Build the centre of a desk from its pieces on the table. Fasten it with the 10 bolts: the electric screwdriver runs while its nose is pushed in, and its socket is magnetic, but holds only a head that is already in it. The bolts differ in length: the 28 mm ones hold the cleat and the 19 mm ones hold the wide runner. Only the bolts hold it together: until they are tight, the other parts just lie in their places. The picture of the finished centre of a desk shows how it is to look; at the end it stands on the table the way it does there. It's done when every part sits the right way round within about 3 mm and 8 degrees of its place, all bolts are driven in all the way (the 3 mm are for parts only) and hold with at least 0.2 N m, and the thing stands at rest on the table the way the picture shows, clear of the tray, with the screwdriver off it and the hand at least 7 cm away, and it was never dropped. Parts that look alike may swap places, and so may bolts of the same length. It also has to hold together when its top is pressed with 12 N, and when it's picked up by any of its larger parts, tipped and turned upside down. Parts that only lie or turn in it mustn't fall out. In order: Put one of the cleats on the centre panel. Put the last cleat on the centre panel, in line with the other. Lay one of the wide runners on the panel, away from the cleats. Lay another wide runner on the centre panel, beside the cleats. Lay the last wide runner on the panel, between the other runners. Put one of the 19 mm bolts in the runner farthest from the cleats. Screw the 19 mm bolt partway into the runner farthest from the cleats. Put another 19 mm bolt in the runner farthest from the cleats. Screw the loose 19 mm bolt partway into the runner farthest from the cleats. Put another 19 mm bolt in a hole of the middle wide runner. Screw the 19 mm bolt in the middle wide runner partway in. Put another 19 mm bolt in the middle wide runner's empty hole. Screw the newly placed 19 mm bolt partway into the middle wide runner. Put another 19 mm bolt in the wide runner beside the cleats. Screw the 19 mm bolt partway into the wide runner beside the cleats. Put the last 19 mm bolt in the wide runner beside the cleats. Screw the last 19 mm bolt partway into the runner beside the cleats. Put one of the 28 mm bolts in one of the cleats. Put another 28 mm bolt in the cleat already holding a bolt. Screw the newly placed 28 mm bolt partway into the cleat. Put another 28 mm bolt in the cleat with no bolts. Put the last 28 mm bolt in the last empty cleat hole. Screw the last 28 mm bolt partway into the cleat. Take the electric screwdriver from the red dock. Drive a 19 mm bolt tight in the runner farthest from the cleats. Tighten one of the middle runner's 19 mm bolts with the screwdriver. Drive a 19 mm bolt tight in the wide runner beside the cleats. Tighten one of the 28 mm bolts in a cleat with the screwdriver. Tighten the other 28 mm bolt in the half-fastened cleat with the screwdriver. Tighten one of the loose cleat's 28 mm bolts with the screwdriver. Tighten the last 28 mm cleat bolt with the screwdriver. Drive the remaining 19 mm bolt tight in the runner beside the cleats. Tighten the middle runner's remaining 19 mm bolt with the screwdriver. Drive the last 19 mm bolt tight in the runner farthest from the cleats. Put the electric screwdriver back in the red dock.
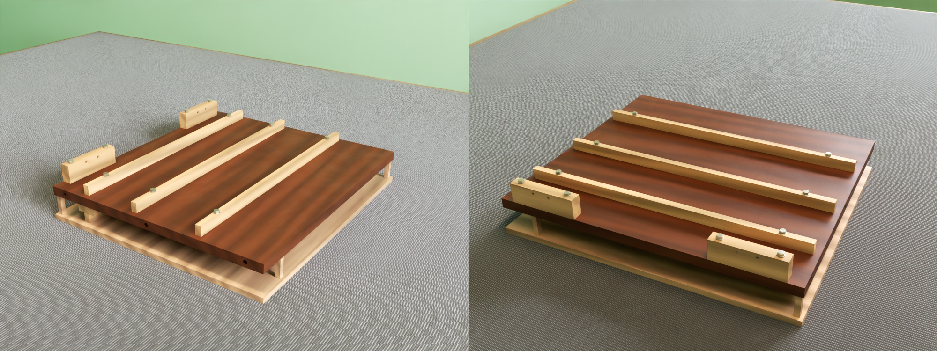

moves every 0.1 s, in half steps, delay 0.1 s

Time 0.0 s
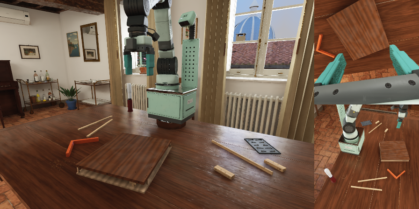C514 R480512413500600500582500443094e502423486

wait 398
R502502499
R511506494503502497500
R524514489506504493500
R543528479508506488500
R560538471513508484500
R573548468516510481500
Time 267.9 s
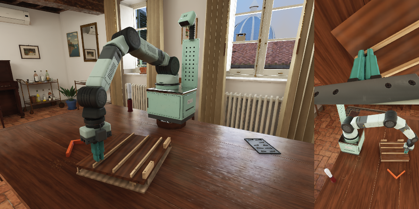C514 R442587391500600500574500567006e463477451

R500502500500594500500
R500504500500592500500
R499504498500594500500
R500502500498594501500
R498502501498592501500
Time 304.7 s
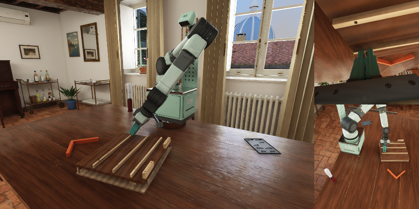C514 R465585446446582521464500407006e545472444

R500504500
R500504500
R500504500
R500504500
R500504500
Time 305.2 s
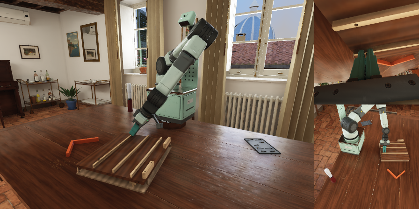C514 R465586446446582521464500407006e544472444

R500504500
hold
hold
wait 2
Re509508501
hold
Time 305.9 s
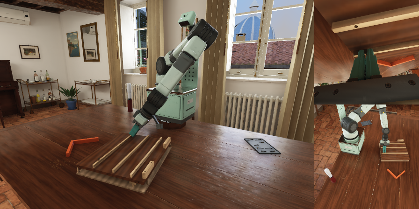C514 R465587446446582521464500407006e544473444

hold
R499502498
hold
R500502500
R501502502
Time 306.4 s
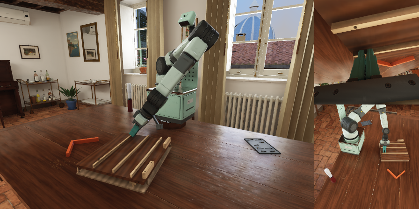C514 R465587446446582521464500407006e545474444

R500504500
hold
R500502500
R501502502
R500502500
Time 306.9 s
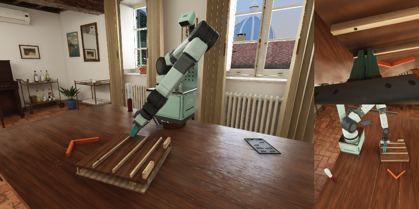C514 R465587446446582521464500407006e545475443

R500502500
R500504500
hold
hold
R500502500
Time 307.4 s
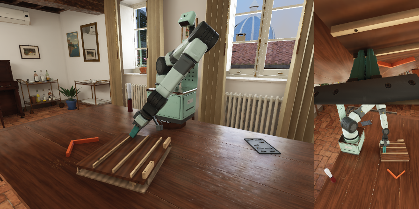C514 R465588446446582521464500407006e545475443

hold
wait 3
Re506508500
hold
hold
R503502501
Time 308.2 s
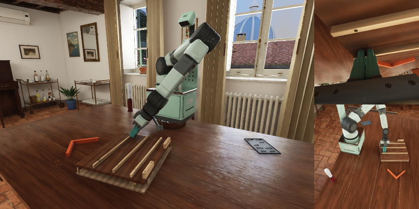C514 R465588446446582521464500407006e547477443

hold
R502502499
R501502497
R500502496
hold
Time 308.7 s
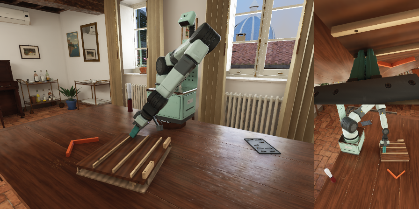C514 R465588446446581521464500407006e547477443

R499502498
hold
R498500501
hold
R499502503
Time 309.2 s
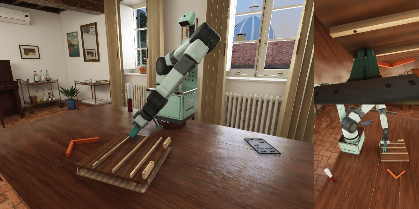C514 R465588446446582521464500407006e547477443

hold
R500502504
hold
R501502504
R501502502
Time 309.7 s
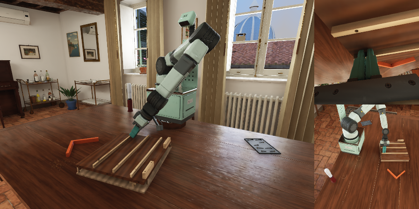C514 R465588446446582521464500407006e546476443

R499502498
hold
hold
hold
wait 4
Re507506502
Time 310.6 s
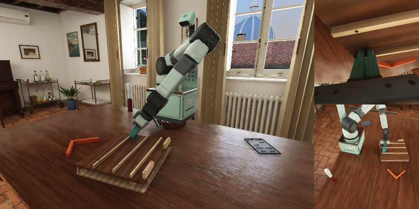C514 R465588446446582521464500407006e547477443

R499500498500500500509
hold
hold
hold
hold
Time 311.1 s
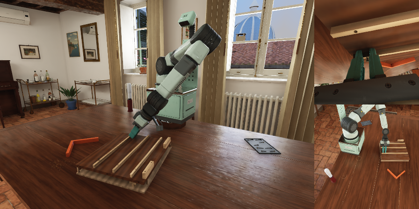C514 R465588446446582521464500407015e548478443

hold
hold
hold
hold
hold
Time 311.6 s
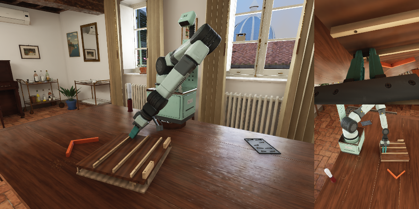C514 R465588446446582521464500407015e548478443

hold
hold
hold
hold
R500500500500500500505
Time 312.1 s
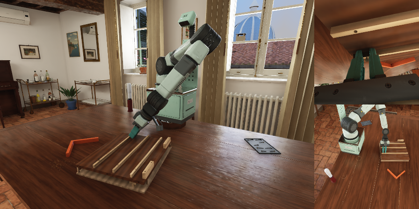C514 R465588446446582521464500407015e548478443

R500498500499500496500
R500496500497500493500
R501494502494500483497
R503494501492500473500
R500494500489500466500
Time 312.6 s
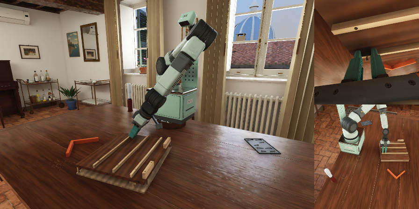C514 R465588446452585519464500407020e540471443

R500494500487500464500
R497494499487500464500
R494496502487500464500
R493498503487500464500
R493498503487500466500
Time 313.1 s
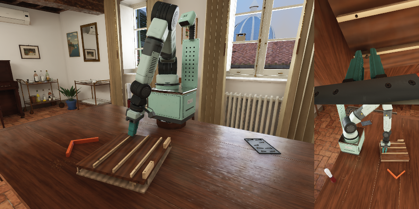C514 R464586447481598508464500407017e501452450

R494498500490500474500
R496500500494500485500
R500502500497500493500
R501504502500498496500
R501504502502464499500
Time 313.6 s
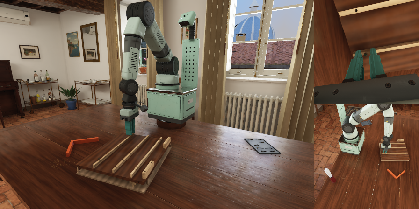C514 R463586447500600500464500407017e478448461

R500502500500422500500
R500500500500402500500
R500500500500396500500
R500500500500394500500
R500500500500396500500
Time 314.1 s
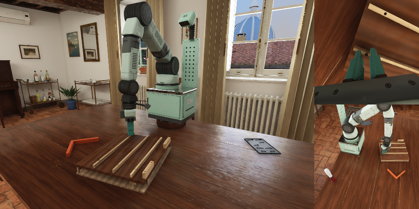C514 R463587447500600501531501405017e475449462

R500500500500398500500
R500500500500396500500
R502500499500396500500
R500500500500394500500
R500500500500398500500
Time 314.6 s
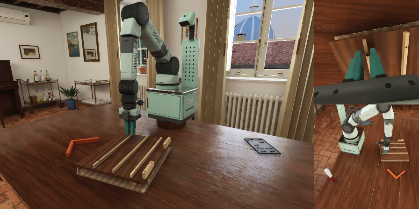C514 R463587447499600500597501474017e472449465

R500500500500396500500
R502500499500398500500
R502500499500396500500
R500500500500398500500
R500500500500396500500
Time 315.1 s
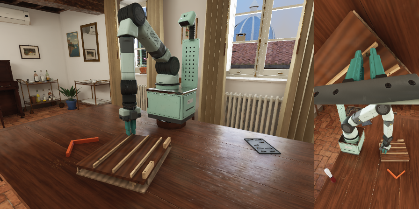C514 R464587447499600500575501566017e467449468

R500500500500394500500
R500500500500394500500
R500500500500396500500
R500500500500396500500
R500500500500394500500
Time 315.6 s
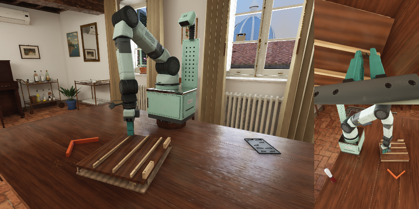C514 R464587447500600500486500599017e458451474

R498500501500400500500
R498500501500430500500
R500500500499474498500
hold
R500500500500500500500
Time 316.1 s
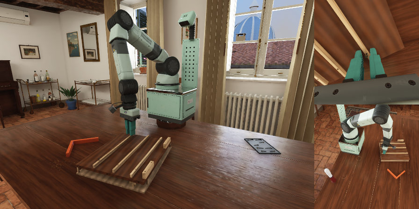C514 R463587447500600500425500566017e451454479

hold
hold
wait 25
R501500502
hold
hold
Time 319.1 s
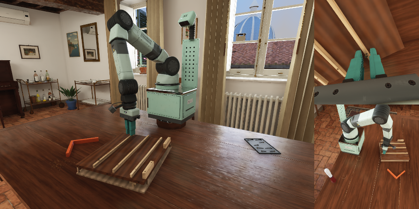C514 R463587447500600500425500566017e451454479

hold
hold
hold
R500500500500500500483
hold
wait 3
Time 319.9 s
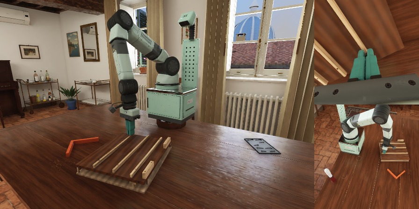C514 R463587447500600500425500566006e451454479

R500502500
hold
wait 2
R499502498
hold
R499502498500524500500
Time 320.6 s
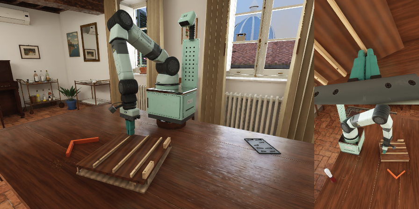C514 R463587447500600500424500566006e451454479

R499504498498562501500
R499502498498588501500
R499502498500594500500
R499502498500592500500
R497502499501596502500
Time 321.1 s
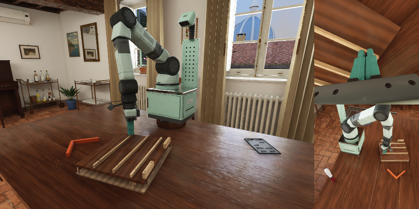C514 R464587447500600499478501598006e456452476

R497502499501596502500
R497502499500594500500
R497502499500592500500
R497502499501594502500
R498500501501594502500
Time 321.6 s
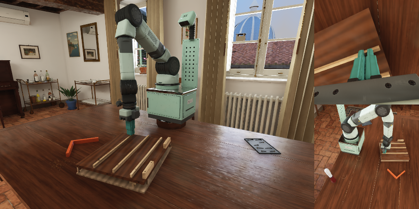C514 R464587447500600499561501579006e464449470

R498502501500594500500
R498502501502594499500
R498502501503594501500
R498502501501594502500
R500502500500594500500
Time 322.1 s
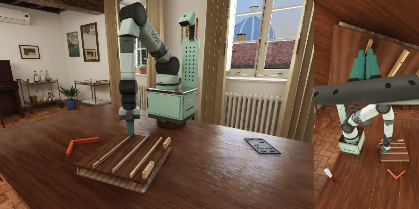C514 R463587447499600500600501503006e469449466

R500502500502594499500
R500502500502594499500
R500502500500590500500
R500502500500594500500
R501502502500592500500
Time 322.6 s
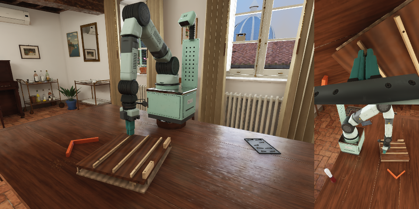C514 R463587447500600501566501425006e473449463

R501502502500592500500
R500502500500590500500
R500502500500592500500
R500502500500592500500
R500502500500592500500
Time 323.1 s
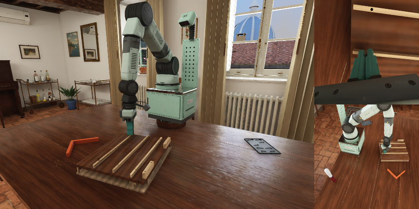C514 R463587447500600500485500401006e477449461

R500502500500590500500
R500502500500590500500
R500502500500590500500
R500502500500592500500
R500502500500592500500
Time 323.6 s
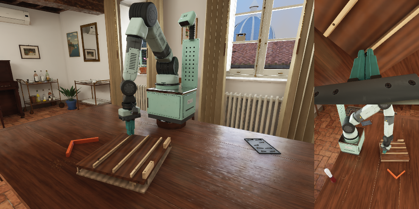C514 R463587447500600501415501448006e482449458

R500502500498592501500
R500502500498590501500
R500500500500590500500
R500500500500582500500
R500500500498552501500
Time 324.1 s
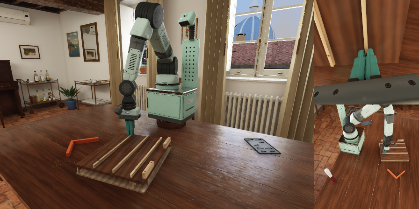C514 R463587447500600500405500531006e489451454

hold
hold
hold
Re517508489
hold
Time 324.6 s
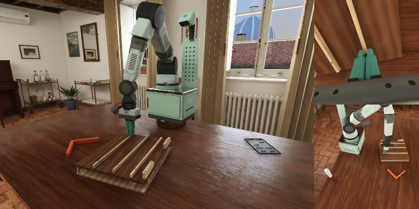C514 R463587447500600499410501544006e490451453

hold
R500500500500500500515
R500500500500500500511
hold
hold
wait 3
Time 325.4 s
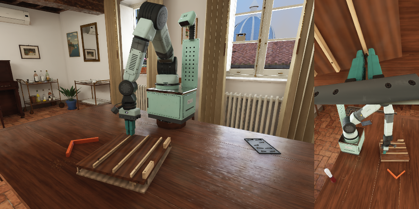C514 R463587447500600499410501544017e493452452

hold
R500500500500484500500
R500500500502444499500
R500500500502412499500
R500500500500400500500
